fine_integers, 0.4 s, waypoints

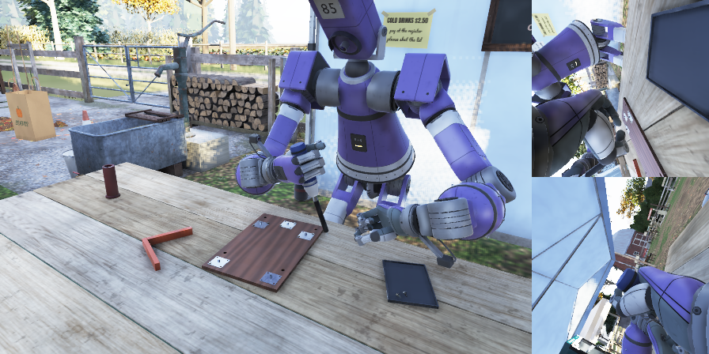R 497 113 279, -51 78 37, 85 52 6, 0, tips 35 64 102, 20 38 68, 5 37 68, -9 33 62. L 475 169 78, 38 -80 -46, 92 38 9, 2, tips 18 -35 106, 19 -60 108, 6 -43 74, -10 -40 66. Base. Camera 1186 430 498, -77 -54 -35, -58 82 0
49671,11261,27947,-5623,-11141,-9219,0,3484,6415,10237,1953,3764,6820,490,3664,6776,-941,3336,6206,47494,16947,7821,12197,17264,-6259,210,1778,-3452,10637,1862,-5991,10809,586,-4335,7381,-1004,-4017,6556,0,0,0

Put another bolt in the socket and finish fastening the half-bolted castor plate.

56337,4621,25121,-8376,-12307,-10040,0,3380,6820,10031,2016,4458,5716,462,4364,5776,-1007,4343,5323,47228,18225,7824,10031,19436,-4552,446,1782,-3266,10655,1849,-6118,10815,591,-4318,7447,-1009,-4042,6511,0,2,0
